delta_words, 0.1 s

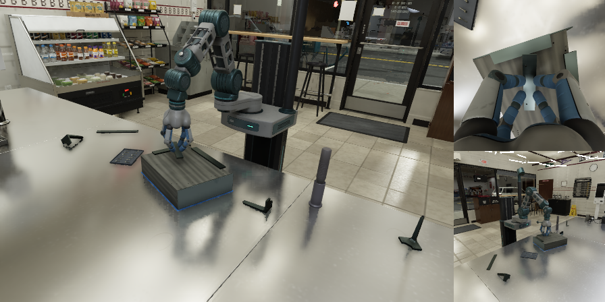R -173 471 1065, -4 100 6, 91 6 -42, 27, tips 0 -23 156, 24 0 156, 0 24 156, -23 0 156. Base. Camera 1358, 2 41 91, 100 -5 0

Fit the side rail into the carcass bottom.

R right 26 up 2 near 32 tipnear 1 cw 13 close 15t500511495i483500492m500482492r517500492
